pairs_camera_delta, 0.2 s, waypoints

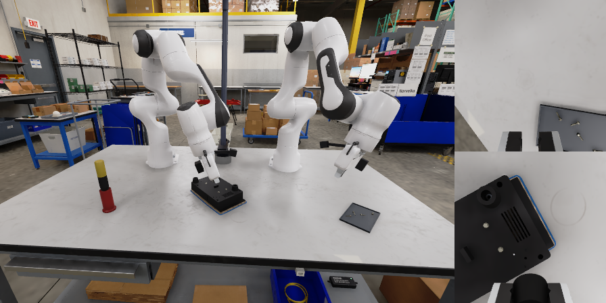R -43 97 784, 33 89 30, 17 26 -95, 26. L 392 77 728, -35 87 34, 64 -4 77, 13. Camera 487, 1 -94 -34

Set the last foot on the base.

R: position x=+1 y=+22 z=+9 rotation rx=-4.3 ry=-19.8 rz=+2.5 grip=-25 | L: position x=+45 y=+25 z=+7 rotation rx=-2.0 ry=+7.9 rz=-7.3 grip=-3
